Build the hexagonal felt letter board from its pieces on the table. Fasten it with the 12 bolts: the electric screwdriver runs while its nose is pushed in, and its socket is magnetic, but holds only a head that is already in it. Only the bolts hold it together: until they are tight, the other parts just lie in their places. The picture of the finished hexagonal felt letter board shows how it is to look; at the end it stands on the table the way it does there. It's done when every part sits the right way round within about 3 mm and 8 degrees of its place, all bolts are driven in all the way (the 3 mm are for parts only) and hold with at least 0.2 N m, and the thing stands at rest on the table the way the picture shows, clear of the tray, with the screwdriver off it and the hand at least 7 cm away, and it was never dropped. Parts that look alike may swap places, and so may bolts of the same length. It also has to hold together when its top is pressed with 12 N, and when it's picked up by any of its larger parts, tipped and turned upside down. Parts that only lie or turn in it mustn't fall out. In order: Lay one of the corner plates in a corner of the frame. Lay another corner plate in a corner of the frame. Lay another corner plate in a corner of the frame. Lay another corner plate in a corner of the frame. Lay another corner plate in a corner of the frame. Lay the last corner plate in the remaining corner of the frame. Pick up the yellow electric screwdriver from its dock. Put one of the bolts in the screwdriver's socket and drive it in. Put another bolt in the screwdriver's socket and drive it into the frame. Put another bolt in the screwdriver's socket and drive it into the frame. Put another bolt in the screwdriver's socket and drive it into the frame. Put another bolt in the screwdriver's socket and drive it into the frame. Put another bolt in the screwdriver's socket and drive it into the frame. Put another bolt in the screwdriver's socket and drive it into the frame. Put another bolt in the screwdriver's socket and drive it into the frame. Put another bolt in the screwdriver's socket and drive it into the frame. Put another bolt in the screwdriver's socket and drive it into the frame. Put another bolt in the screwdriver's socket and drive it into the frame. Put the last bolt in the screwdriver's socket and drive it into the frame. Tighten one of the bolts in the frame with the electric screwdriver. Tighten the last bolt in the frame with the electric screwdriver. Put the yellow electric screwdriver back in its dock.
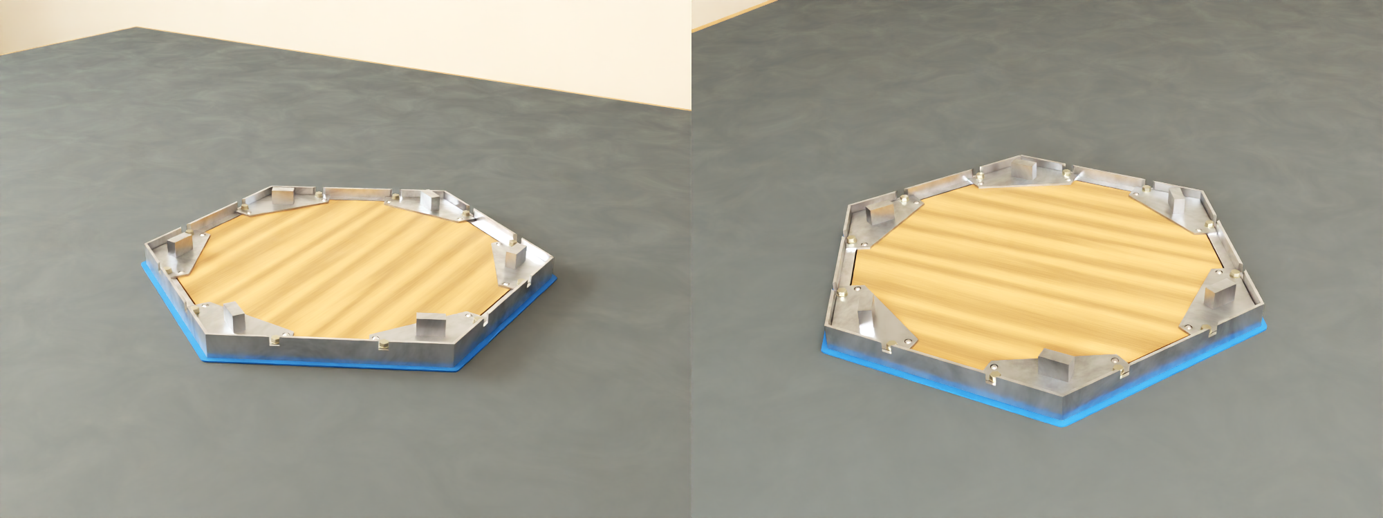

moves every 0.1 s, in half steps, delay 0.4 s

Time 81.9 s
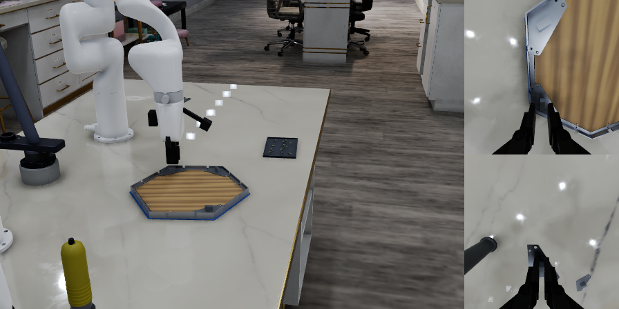C523 R420623381500600499429499430007e339537446 L459641579501600499495499400018e409515645

R527438592500448500500 L531500604500434502500
R527442596502446500500e484510500 L533500601500434502500
R526448601502446501500 L533500601502434500500
R527456603502444501500e495514487 L531498602502432500500
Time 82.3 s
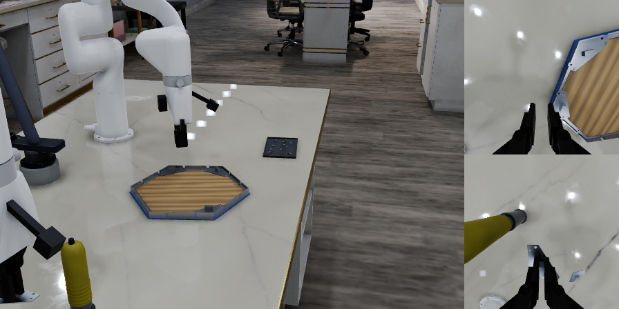C523 R426608403500600499464499407007e332534454 L465636597501600499534499406018e402515659

R526468607500440500500 L527498604502432500500
R524482605500440500500 L522500606500430500500
R525494605502440501500e514514472 L512504602500434502500
R528502608502440501500 L511502604502432500500
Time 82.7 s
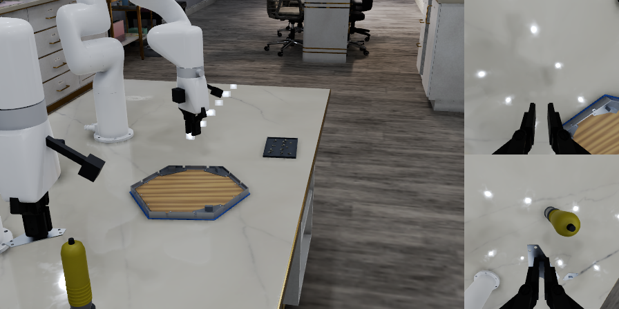C523 R431598421500600499497499400007e329536455 L471635617501600499570499428018e398515663

R528510608502442500500e531506468 L509498605502432500500
R529518610500440500500 L504498608502432500500
R524530605500442500500e542504469 L502496609502432500500e489502497
R521536602502444500500 L495496608500432500500
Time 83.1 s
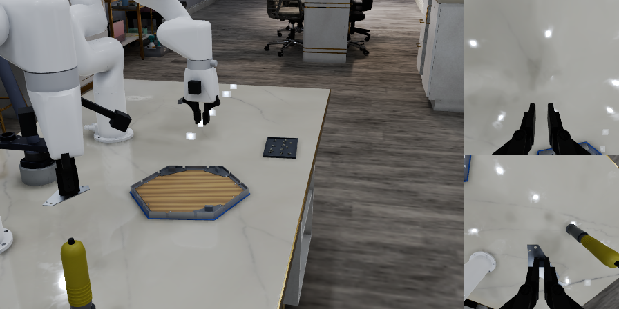C523 R437594447500600499546500411007e331539449 L476636642500600499597499478018e391516664

R518542599502444500500 L490496611500430500500
R519546594501446498500e555494482 L485502607502432501500
R518554592502448500500 L480506606502432501514
R518562590502450500500e568488494 L476506607502432500500
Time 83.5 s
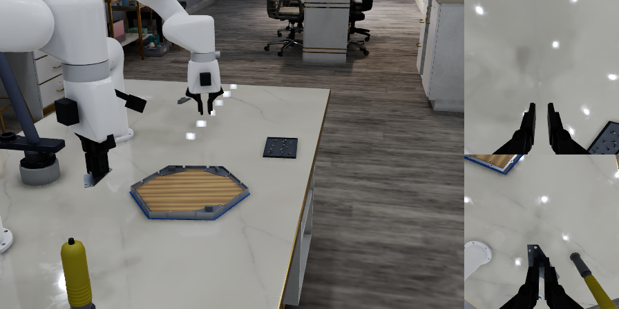C523 R442597467500600499575500434007e338539445 L476635662501600500598499522018e389516664

R517564588501450498500 L474502605500434500500
R517564588501452498500e580482509 L471502600500436502500
R520562592500450498500 L470502604502434501500
R521560594501450498500e596478532 L470500604502432500500
